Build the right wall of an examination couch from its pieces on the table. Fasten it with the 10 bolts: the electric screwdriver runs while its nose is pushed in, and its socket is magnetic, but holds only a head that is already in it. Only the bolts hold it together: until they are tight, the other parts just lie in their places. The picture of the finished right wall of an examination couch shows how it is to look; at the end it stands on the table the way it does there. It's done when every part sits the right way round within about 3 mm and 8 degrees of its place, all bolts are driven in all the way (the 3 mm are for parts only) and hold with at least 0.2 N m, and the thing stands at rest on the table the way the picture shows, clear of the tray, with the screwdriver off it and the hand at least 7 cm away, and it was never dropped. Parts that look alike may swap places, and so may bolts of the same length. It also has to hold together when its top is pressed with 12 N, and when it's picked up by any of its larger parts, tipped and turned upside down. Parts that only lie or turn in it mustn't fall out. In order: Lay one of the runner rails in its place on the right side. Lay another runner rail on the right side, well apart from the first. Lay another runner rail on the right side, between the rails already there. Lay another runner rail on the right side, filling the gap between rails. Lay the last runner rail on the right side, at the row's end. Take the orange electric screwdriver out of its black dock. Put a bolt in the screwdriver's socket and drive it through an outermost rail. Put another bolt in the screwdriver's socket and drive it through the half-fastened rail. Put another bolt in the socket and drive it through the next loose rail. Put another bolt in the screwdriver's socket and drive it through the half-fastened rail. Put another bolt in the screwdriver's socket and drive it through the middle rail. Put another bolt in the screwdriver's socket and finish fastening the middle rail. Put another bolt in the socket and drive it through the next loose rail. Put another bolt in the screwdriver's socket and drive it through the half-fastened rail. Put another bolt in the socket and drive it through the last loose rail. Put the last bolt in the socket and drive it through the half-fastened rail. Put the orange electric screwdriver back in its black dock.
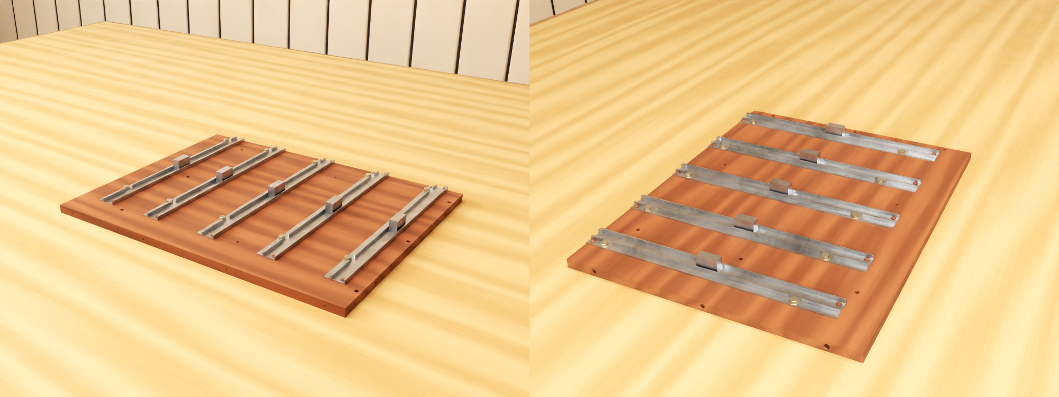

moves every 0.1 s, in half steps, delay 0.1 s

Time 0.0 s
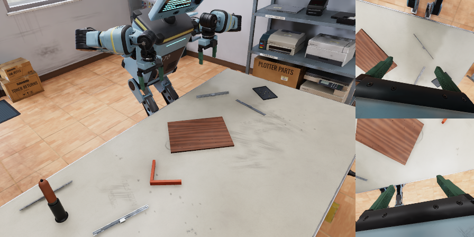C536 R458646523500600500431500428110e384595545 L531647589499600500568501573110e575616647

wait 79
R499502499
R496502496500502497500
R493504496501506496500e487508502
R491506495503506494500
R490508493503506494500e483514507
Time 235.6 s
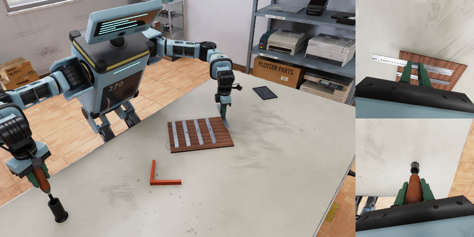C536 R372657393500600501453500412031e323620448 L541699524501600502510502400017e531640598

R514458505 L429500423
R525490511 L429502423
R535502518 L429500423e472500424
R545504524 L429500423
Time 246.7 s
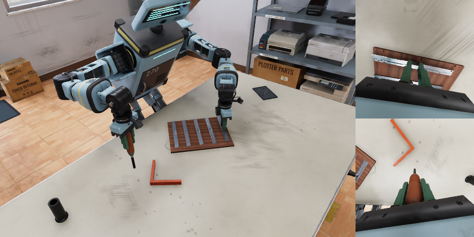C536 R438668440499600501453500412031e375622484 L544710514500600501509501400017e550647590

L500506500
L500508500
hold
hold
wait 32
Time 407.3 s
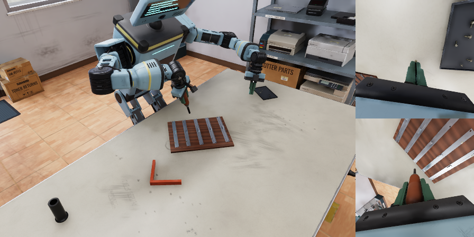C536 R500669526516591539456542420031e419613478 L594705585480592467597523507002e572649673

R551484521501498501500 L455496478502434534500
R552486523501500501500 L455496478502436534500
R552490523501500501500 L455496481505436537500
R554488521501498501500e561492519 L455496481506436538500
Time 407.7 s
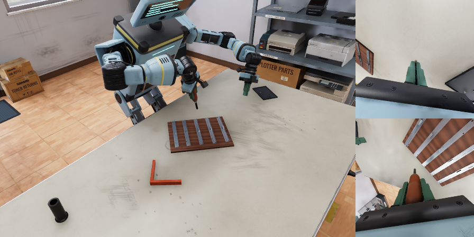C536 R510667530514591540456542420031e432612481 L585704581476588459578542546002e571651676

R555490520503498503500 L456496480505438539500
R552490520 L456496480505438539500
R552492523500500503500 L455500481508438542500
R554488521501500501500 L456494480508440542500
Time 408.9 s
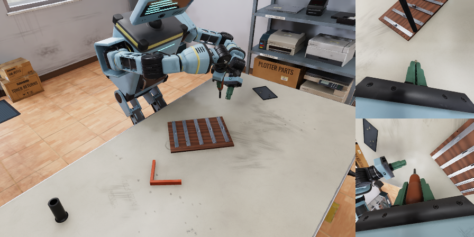C536 R546662544507590544456542420031e467613502 L556702568466570437431528567002e568654678

R522504512501500499500e522500523 L478492488511462539500
R509520508 L480504495509472532500e499512501
R509504505500500500500e509500508 L493496493505482518500
L493506499503494508500
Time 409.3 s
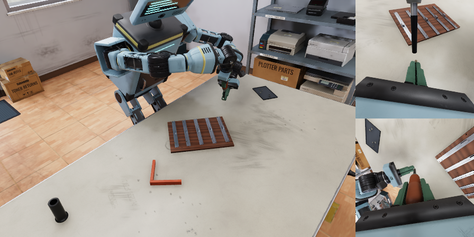C536 R550666547506590544456542421031e471615505 L551701566464565433412500547002e568657679

hold
hold
hold
hold
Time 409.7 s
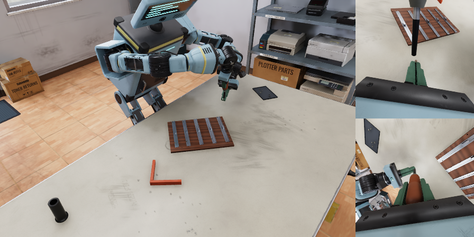C536 R550664547506590544456542420031e471614506 L551701566464565432412500547002e568657679

hold
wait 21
R500500500
R497508506
R494518513
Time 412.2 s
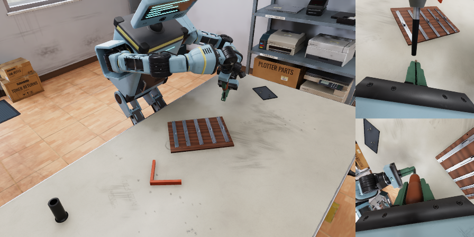C536 R550665547506590544456542420031e471615506 L551701566464565433412500547002e568657679

R495518512
R498510509
R497504506 L499498501
R495502503
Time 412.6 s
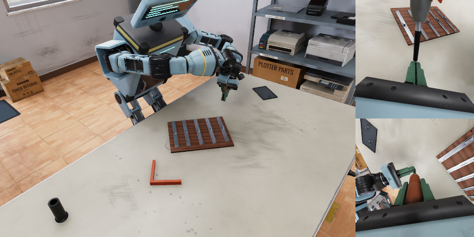C536 R549668550506590544456542420031e471616505 L551701566464565433412500547002e568657679

R488500505497504495500 L500498500
R481500507492504485500
R478500510489492477500
R481502507487474472500
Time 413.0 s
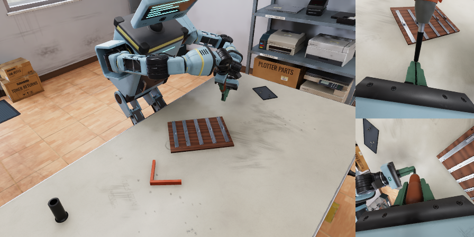C536 R546668551515590541459543420031e465613500 L551701566464565433412500547002e568657679

R490502505483446468500e490498491
R499502501480422466500
R503500500478410464500e507518501
R503498500478410464500
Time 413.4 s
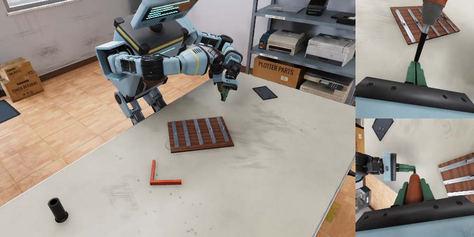C536 R544668552520590538510536407031e464615498 L551701566465565433412500547001e569657679

R499502499480416466500
R500502500481424470500e501512499
R500502500488452481500 Le497494500
Re501498501
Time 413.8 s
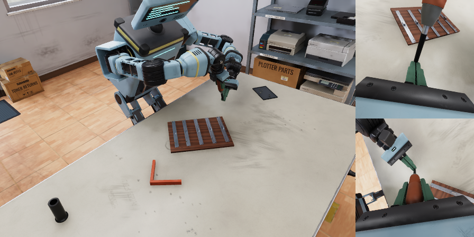C536 R544669552519591538569515429031e464618498 L551701566464565433412500547002e569658679

Le497490500
Re500508500
hold
hold
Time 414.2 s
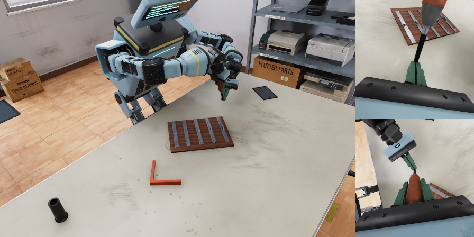C536 R544669552520591537570514430031e464619498 L551701566464565433412500547002e568656679

hold
hold
hold
hold
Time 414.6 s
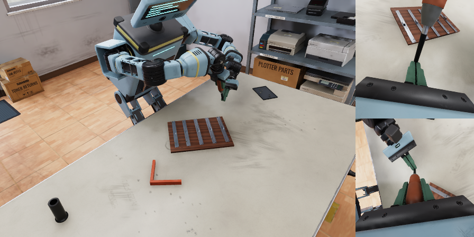C536 R544669552520591538570514430031e464619498 L551701566464565433412500547002e568656679

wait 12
L500498500500500500514
hold
hold
hold
hold
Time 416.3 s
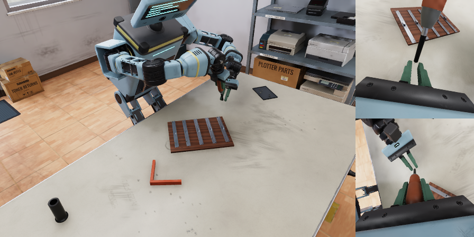C536 R544669552519591537570513430031e464618498 L551701566464565433412500547016e568656679

hold
R499496499 L501502501
R500492497 L505502507
R497490495500502500500 L508500512500502497500
R494492489499508504500 L511502512496512486500
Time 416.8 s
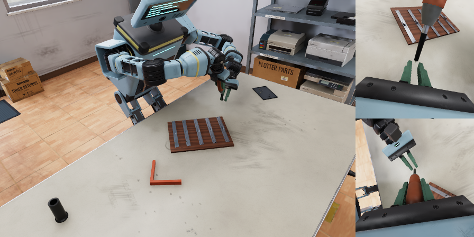C536 R544668552520591537569514429031e464618498 L552701567465565433412501547016e568656680

R487496478500516508500 L515504511493524472500
R485496465501524514500 L522504509491536459500
R478498456499528516500 L530502508489546452500
R472500445499530516500 L537502512490550451500
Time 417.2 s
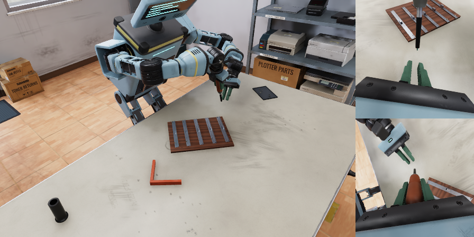C536 R540667545517593533555519419031e461616495 L557702569467570437431527567016e569655680

R467500435499530516500e468486479 L543504515490550451500
R467500430498530517500 L545504516490552454500e505494494
R468500428498530517500e466486481 L545504516492554455500
R464508430498530517500 L543508518493554456500
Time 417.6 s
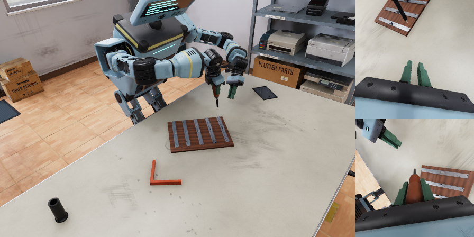C536 R534668532513595529535523409031e453615490 L565703572469577444469548582016e569654678

R469490429496530513500 L547496513492556455493
R465504431497530516500 L543506515493558456500
R468498428498532514500e470488486 L546502515494558459500
R468498431496532513500 L545504516495558461500
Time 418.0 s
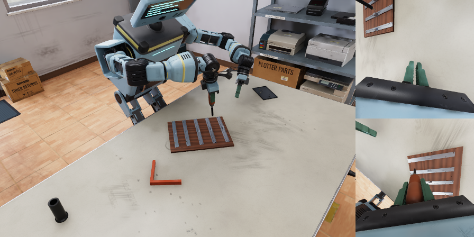C536 R527668516508597525510524403031e446612487 L575703576473583452523555581007e571652676

R465500431496532513500 L545502516495560461500
R467504432495532514500 L545502516495560463500
R467504432494532513500 L546502515497560465500
R470506435495530512500e477492493 L546502515498562466500
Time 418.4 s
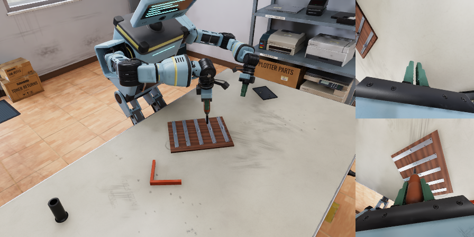C536 R519669499503598519481520404031e440611484 L587704580478589461574542553007e572651673

R473508441495530512500 L545502516500564467500
R476510452493530510500 L545504516501564469500
R482514463495526509500 L545504516500564470500e509490484
R492518479496520507500 L545504516500566473500
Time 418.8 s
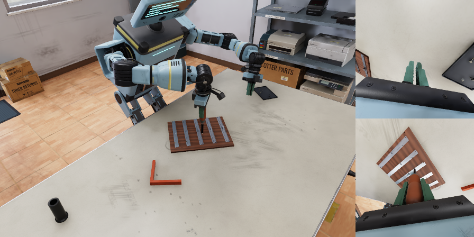C536 R514671489500599516461514409031e437611483 L595704582481593470596524516007e573650669

R495520493496516504500e506500503 L545502519503566473500
R501510499497508503500 L545502516503566476500e506492478
Re503498500 L545504516504568477500
L547498513504568477500e504484474
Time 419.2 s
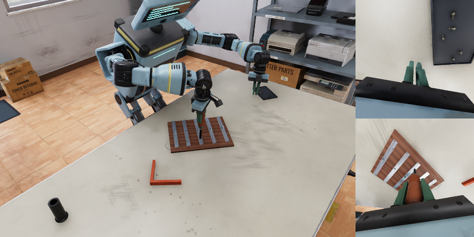C536 R514673487498599513452511413031e438610483 L607704586487597480592504461007e575647664

Re499508499 L542514519507568480500
L543510518508568483500
L549496514505568483500
R499500501500500500500 L542508516508570485500
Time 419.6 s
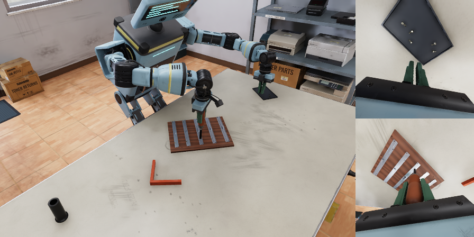C536 R514674487498599514452511413031e438611483 L615705589492599489565497424007e576647659

L540508512509568487500
L533510511508564488500
L526510510508558491500
L515512508508546494500
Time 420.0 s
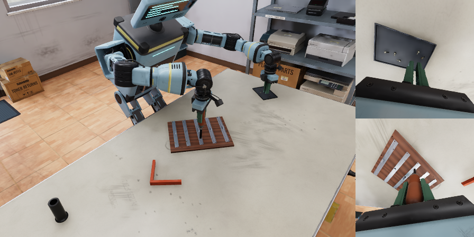C536 R514675487498599514452511413031e438611483 L623708592497600497521498402007e576647653

L504512504507534495500
L501508501503518497500
L500502500
hold
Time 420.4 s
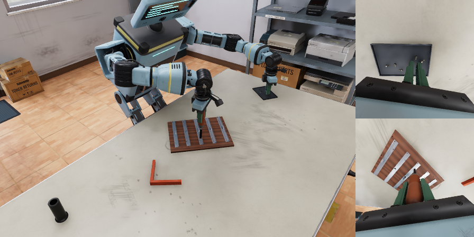C536 R514675487498599514452511413031e438611483 L625709593500600501500501400007e576647652

hold
hold
hold
hold
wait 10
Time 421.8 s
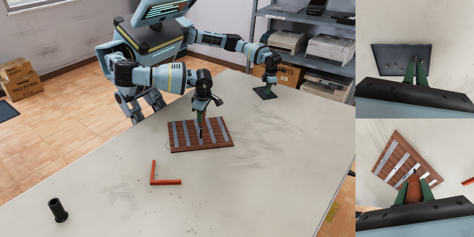C536 R514675487498599514452511413031e438611483 L625709593500600501500501400007e576647652

hold
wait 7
R499500499
R494506500
R490510502
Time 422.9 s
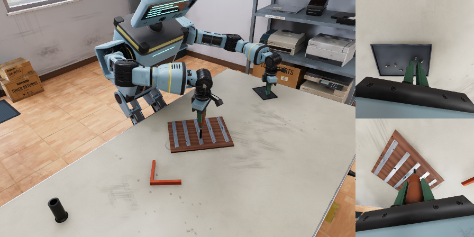C536 R513675487498599514452511413031e437612483 L625709593500600501500501400007e576647652

R493510502
R497508500
R499504504
R499502507
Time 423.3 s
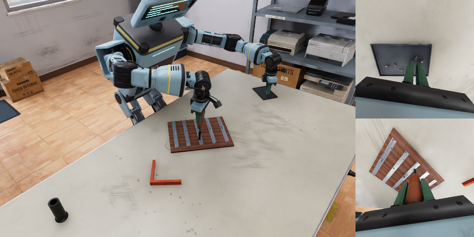C536 R512677487498599514452511413031e437612482 L625709593500600501500501400007e576647652

R498502514493500499500
R497498519486500498500
R497496521483500498500
R498498520483500498500
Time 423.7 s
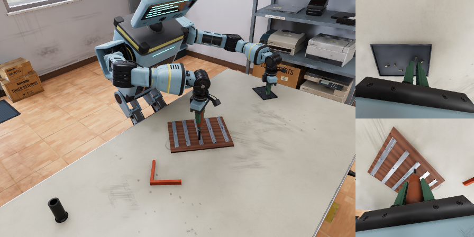C536 R512677490499600506452505412031e436610483 L625709593500600501500501400007e576647652

R499498513490500499500
hold
R500498500
hold
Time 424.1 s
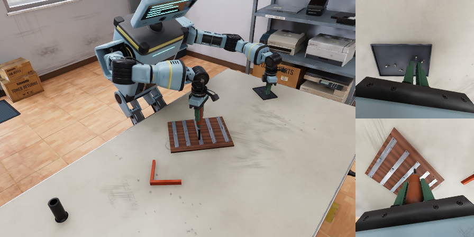C536 R511677493499600500452500412031e436609483 L625709593500600501500501400007e576647652

R500498500
hold
R499498501499500499500
hold
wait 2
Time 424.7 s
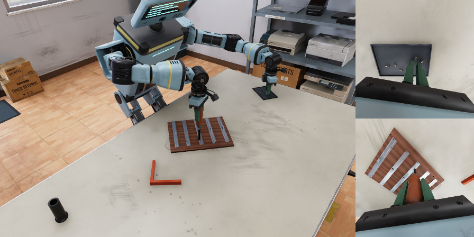C536 R511677493500600499452500412031e436609483 L625709593500600501500501400007e576647652

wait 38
R500502500
R500508500
R500512500
R499514501
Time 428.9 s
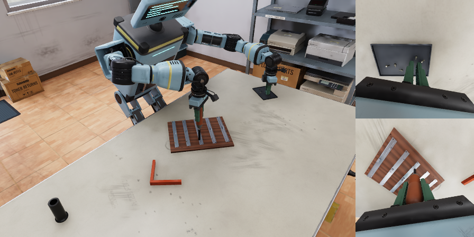C536 R511678493500600499452499412031e436609483 L625709593500600501500501400007e576647652

hold
R499510499
R499510499
R499512499
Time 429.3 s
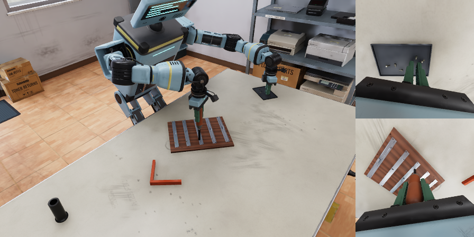C536 R511679493500600499452499412031e436609483 L625709593500600501500501400007e576647652

hold
hold
hold
hold
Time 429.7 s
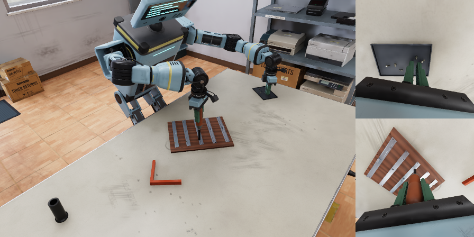C536 R511679493500600499452499412031e436610483 L625709593500600501500501400007e576647652

Re495562488
L503502500500502500500
R499512499 L507504501
L511498499499504499500
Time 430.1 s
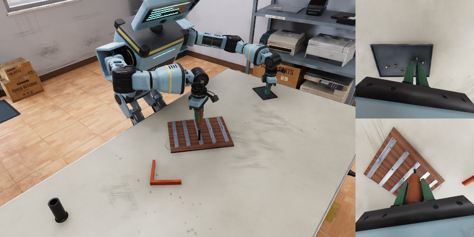C536 R511679493500600499452499412031e435617481 L626710593500600501499501400007e577649652

L507510501
L506512500
R499512499 L503512500
L500510500
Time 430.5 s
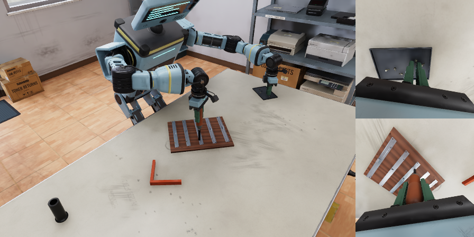C536 R511679493500600499452499412031e435617481 L626712593500600501498501400007e576650651

R499512501 L500510500
R499512501 L501510499
L501510499
R500512500 L500500500
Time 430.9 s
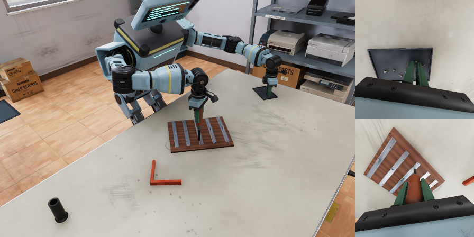C536 R511680493500600499452499412031e435617481 L626713593501600501498501400008e576650651

hold
hold
hold
hold
